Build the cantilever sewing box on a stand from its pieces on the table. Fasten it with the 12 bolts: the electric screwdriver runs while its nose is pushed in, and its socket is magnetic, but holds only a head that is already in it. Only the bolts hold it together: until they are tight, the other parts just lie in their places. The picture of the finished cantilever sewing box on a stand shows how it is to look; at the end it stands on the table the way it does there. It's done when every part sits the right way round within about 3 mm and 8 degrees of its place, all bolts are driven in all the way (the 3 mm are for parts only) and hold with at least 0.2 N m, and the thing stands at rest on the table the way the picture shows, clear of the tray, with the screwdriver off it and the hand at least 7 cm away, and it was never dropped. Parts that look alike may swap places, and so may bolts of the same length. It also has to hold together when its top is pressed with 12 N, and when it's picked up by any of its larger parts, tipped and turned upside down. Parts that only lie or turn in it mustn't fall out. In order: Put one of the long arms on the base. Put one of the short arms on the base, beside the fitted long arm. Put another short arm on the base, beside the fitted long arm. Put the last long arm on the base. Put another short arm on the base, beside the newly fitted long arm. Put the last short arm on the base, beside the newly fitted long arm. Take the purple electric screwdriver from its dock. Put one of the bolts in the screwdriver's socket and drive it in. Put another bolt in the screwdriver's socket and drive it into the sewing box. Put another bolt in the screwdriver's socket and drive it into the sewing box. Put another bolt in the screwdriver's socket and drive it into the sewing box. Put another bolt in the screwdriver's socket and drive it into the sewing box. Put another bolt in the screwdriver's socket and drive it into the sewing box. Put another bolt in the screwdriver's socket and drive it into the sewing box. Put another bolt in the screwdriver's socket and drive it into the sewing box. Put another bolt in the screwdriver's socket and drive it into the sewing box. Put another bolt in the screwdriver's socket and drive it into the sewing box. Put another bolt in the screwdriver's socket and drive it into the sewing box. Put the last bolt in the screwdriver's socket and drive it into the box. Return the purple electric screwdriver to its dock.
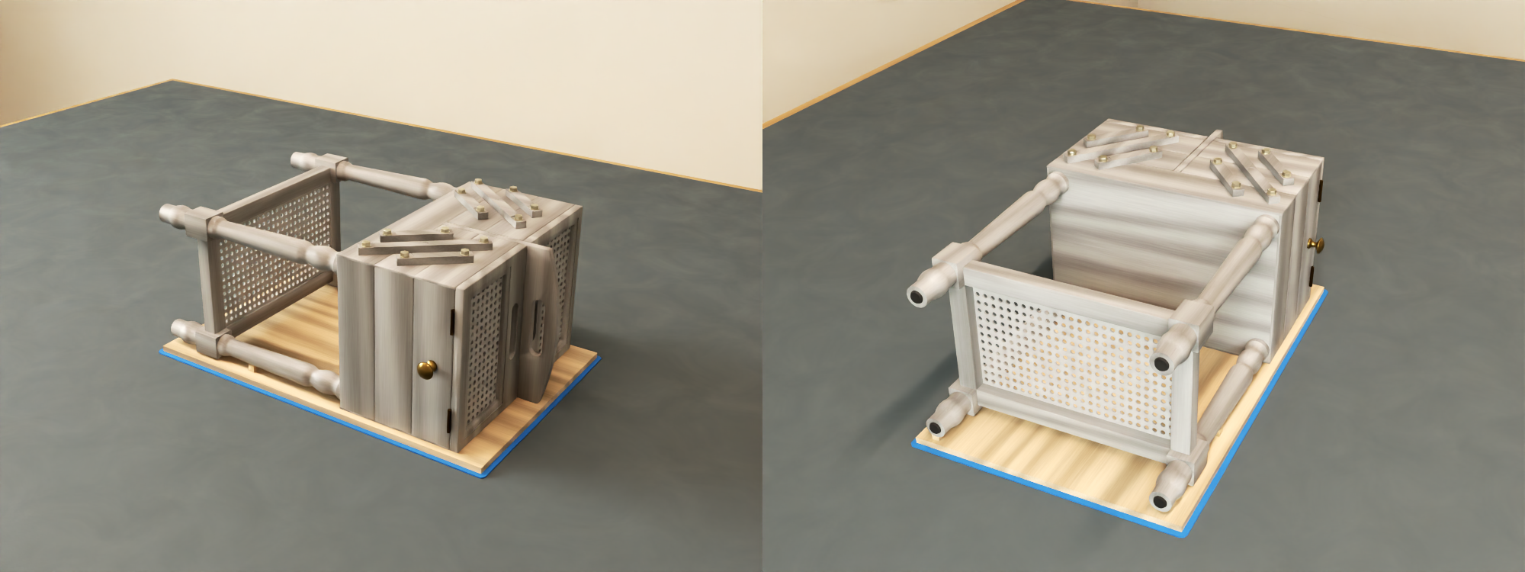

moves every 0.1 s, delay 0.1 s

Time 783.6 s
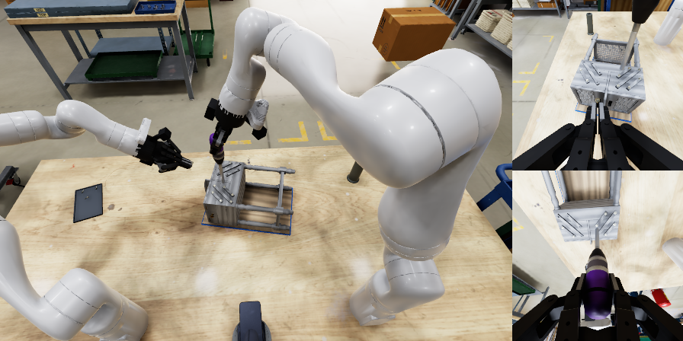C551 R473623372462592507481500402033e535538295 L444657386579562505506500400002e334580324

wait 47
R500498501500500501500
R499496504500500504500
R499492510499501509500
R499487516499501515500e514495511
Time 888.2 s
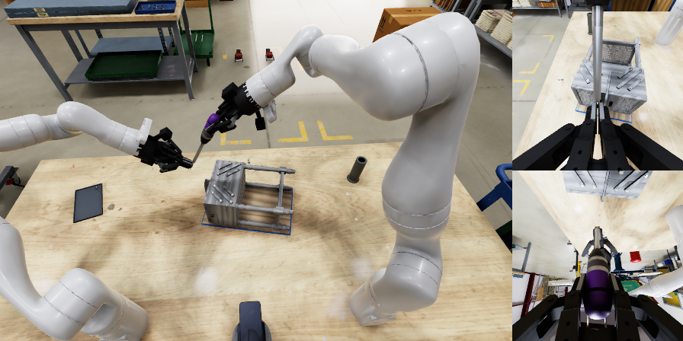C551 R469618387423563498500496400033e543538317 L445657386578562505507499400002e328592326

hold
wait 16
R501499500
R502497500
hold
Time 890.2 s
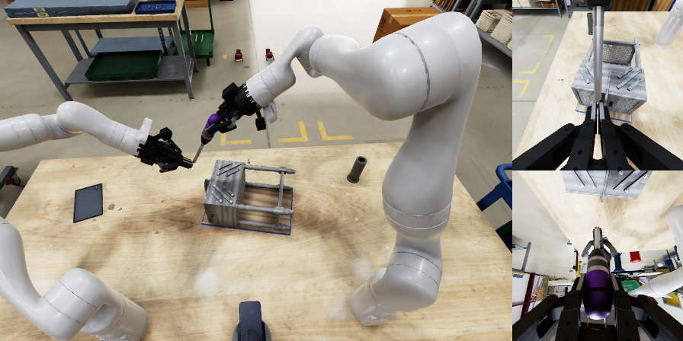C551 R469618387423563497500496400033e543538317 L445657386578562505507500400002e328591326

R500499501
R498500500
R497501500
R497502499 L500500500
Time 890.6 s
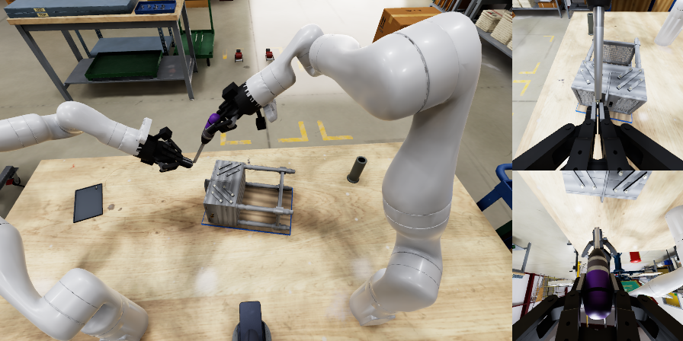C551 R469618387423564497500495400033e543538317 L445657386579562505507499400002e328592326

R497503499
hold
hold
hold
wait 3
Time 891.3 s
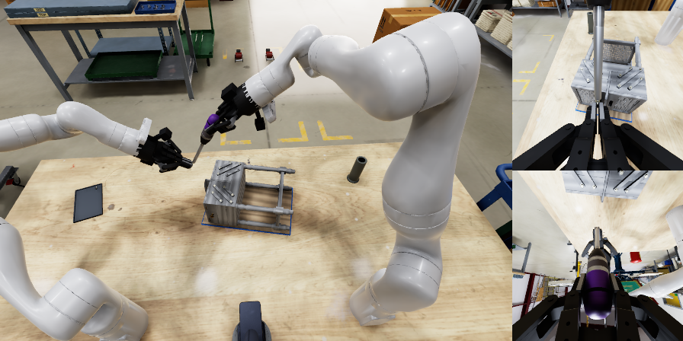C551 R469619387423564498500496400033e542538317 L444657386578562505507499400002e328592326

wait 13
R499499499
R499497499
hold
R499499500
R499501501
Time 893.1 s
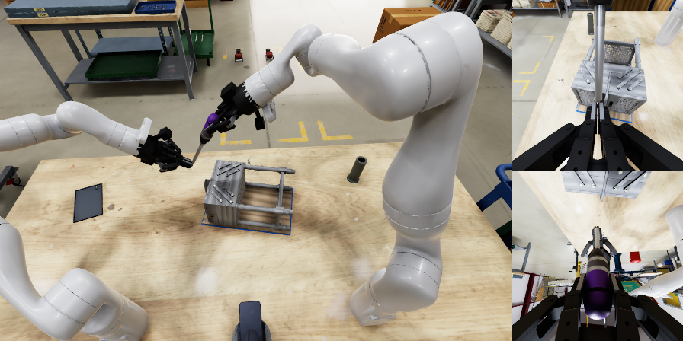C551 R468618386423564497500496400033e543538317 L445657386578562505507499400002e328592326

R499502501
R498504500
R498504500 L501499500500501500500
hold
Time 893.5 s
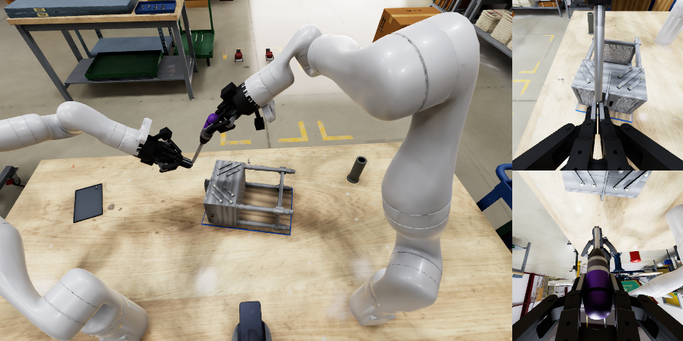C551 R468618387423563497500495400033e542538317 L444657386578562505507499400002e328592326

hold
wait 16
R499500500
R500498500
R501496501
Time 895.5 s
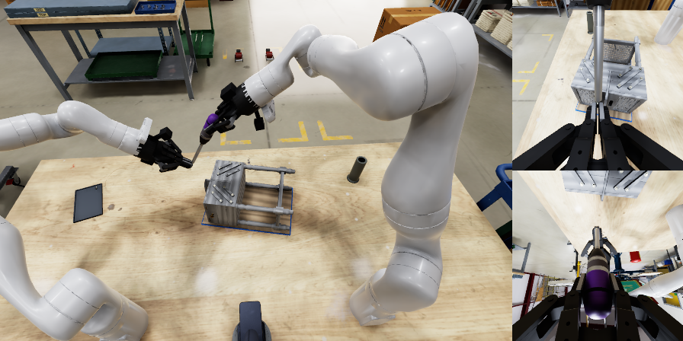C551 R468618387423564497500495400033e542538317 L444657386578562504506499400002e328591327

R502495501
R502494501
R501494501
hold
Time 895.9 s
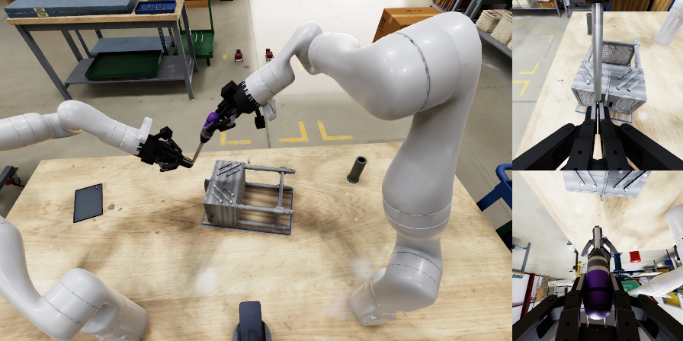C551 R469617387423564497500495400033e543538317 L445656386578562504506499400002e328592327

hold
hold
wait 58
L500500500501499500500
L499500500501497500500
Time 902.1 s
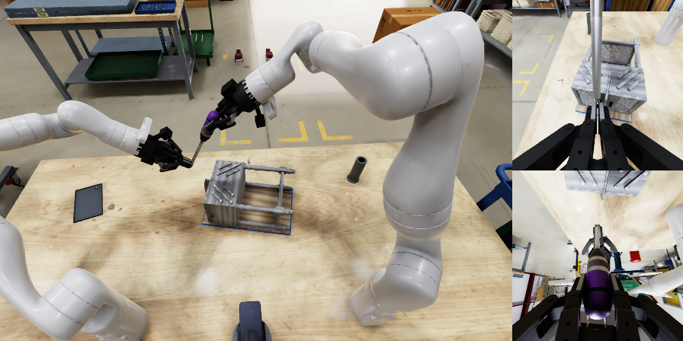C551 R469616387423564497500496400033e543538317 L445657386578562504506499400002e328592327

L499500500502496500500
L500500499502496500500
L500500499502496500500
L499500500502496500500
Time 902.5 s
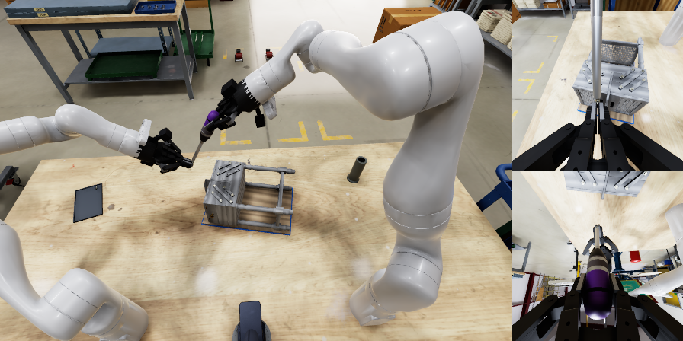C551 R469616387423564497500496400033e543538317 L445657386578562509511502401002e328590324

hold
hold
hold
hold
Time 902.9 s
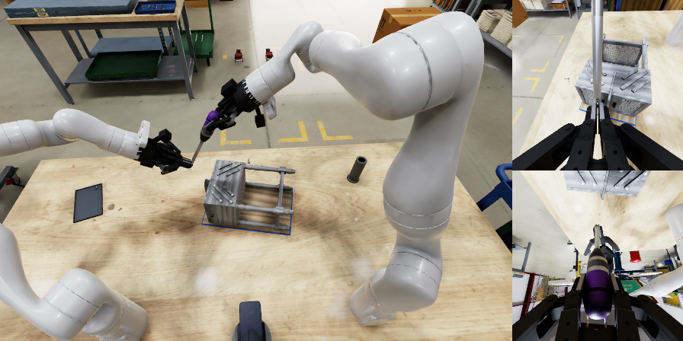C551 R469616387423564497500496400033e543538317 L445657386578561513514503401002e327588322

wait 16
R501501500
R501503500
R500504500
R499504499
R499504499
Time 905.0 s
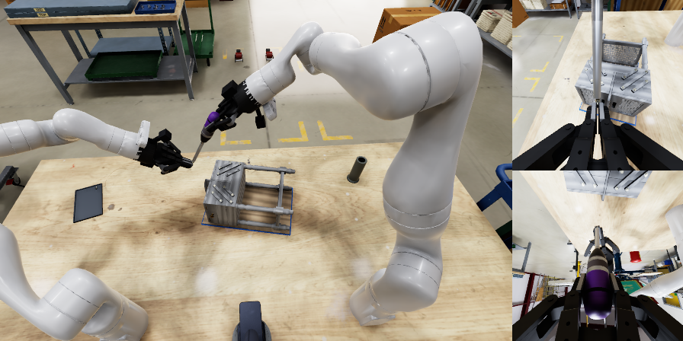C551 R469617387423564497500496400033e543538317 L445657386578561513514503401002e327588322

R498503499
hold
R499501500
hold
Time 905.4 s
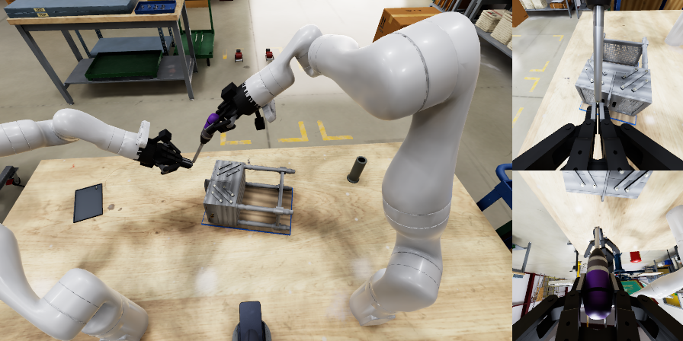C551 R469618387423564497500496400033e543538317 L444657386578562513514503401002e327588322

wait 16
R499499500
R500498500
R500498500
hold
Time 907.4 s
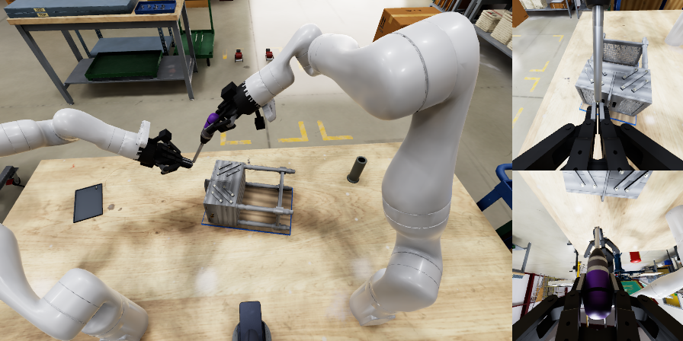C551 R469618387423564497500495400033e543538318 L445657386578562513514503401002e328588322

R499499500
R499500500
R498502500
R498503499
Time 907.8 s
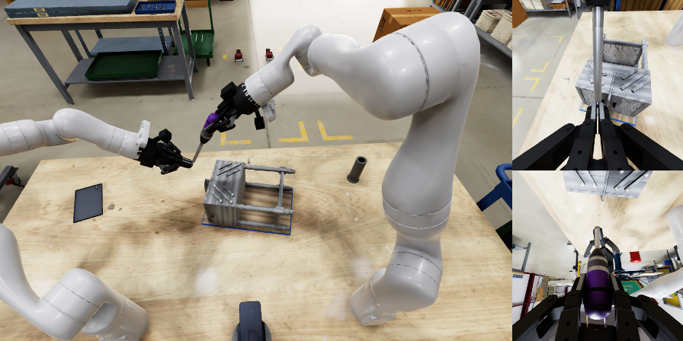C551 R468618387423564497500496400033e543538317 L445657386578562513514503401002e327588322

hold
hold
hold
hold
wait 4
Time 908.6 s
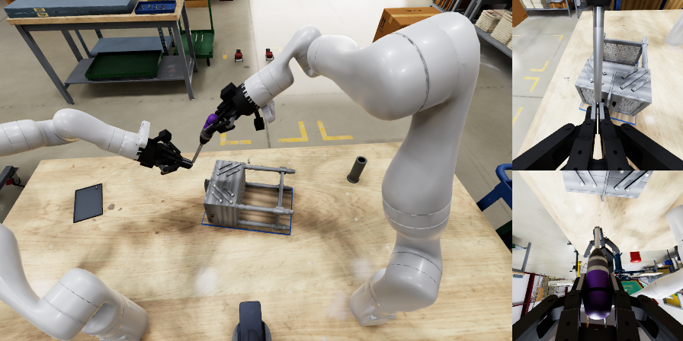C551 R468619387423564498500496400033e543538317 L444657386577562513514503401002e328588322

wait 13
L501499500501499500500
L501499500502498500500
R499501500 L500498500502497500500
L500498500502496500500
L501498499502496499500
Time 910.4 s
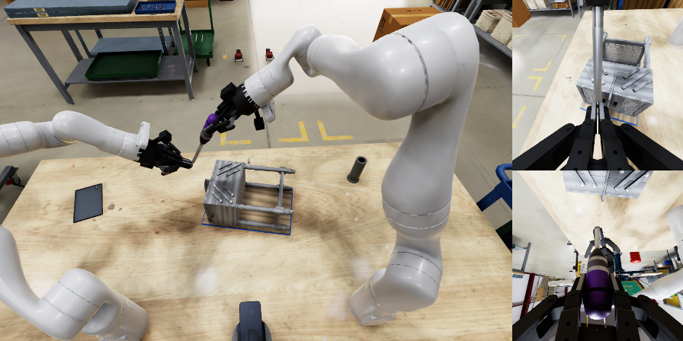C551 R468618387423564497500496400033e542538318 L444657386577562516517505402002e328587320

L500498499503496499500
L500498499503496500500
L499499500502496500500
hold
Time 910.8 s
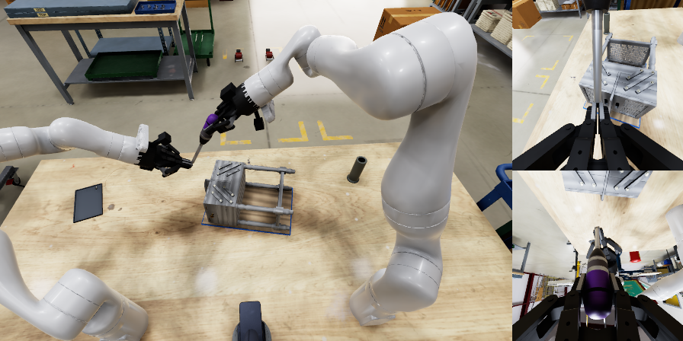C551 R468619387423563497500495400033e542538318 L444657386575561523523509403002e328583317

L500499500
hold
hold
hold
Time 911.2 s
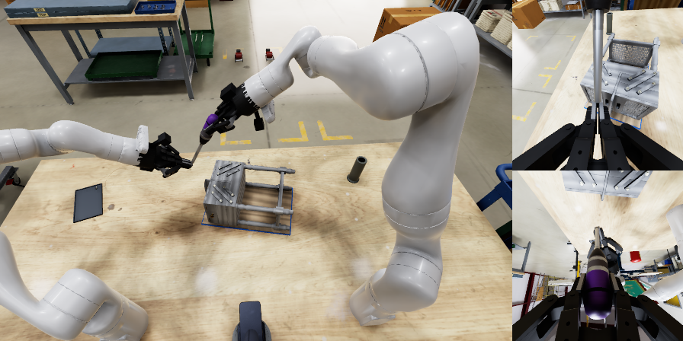C551 R468619387423563497500496400033e543538318 L444657386575561525525509404002e328582316

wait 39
L500500500500500500514
L500500500500500500506
hold
hold
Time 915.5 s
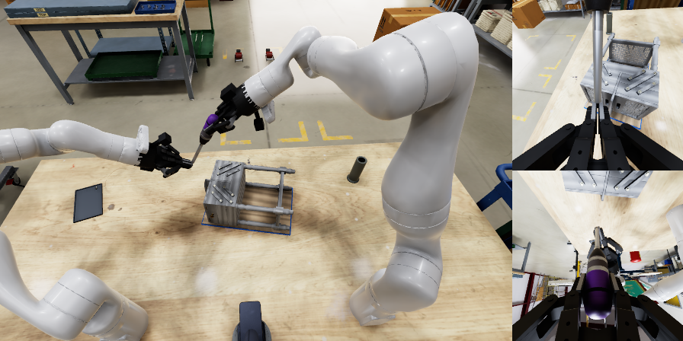C551 R468619387423563497500496400033e542538318 L444657386575561525525509403004e328582316

hold
hold
hold
hold
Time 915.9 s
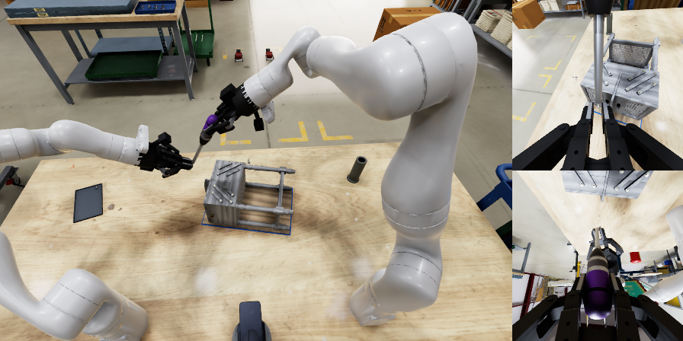C551 R468619387423564497500496400033e542538318 L444656386575561525525509403012e328582316

hold
L498498499
L495495498
L489493498501500501500
L483492498501501502500
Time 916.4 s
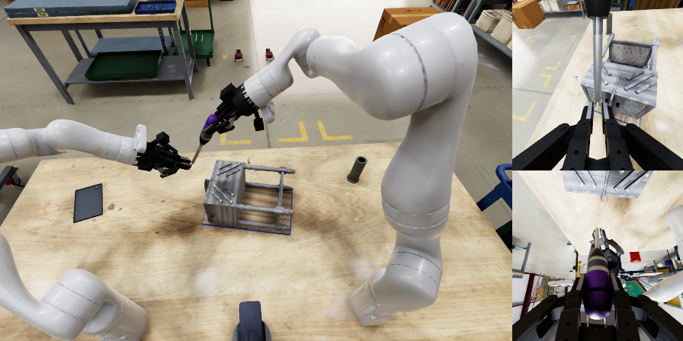C551 R468619387423564497500496400033e542538318 L443655385575561525525509404012e328582314

R502497500 L476495498503503504500
R505495501500501498500 L469501499504506507500
R509495503500502494500 L463508502506509511500
R513497503500503490500 L458513506507511514500
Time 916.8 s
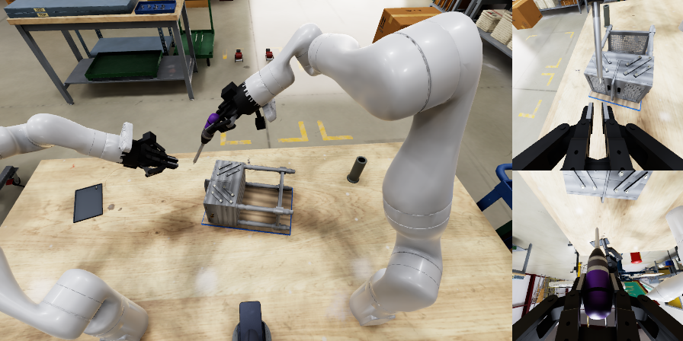C551 R469618387424565498499496400033e543538317 L432654385572566524518516403012e325582307

R518500504499506484500e490500486 L456517507508513516500
R523502506499507480500 L455519508508514516500
R523508505500507478500 L455520508507515516500
R522512505500507479500 L455521508506516517500
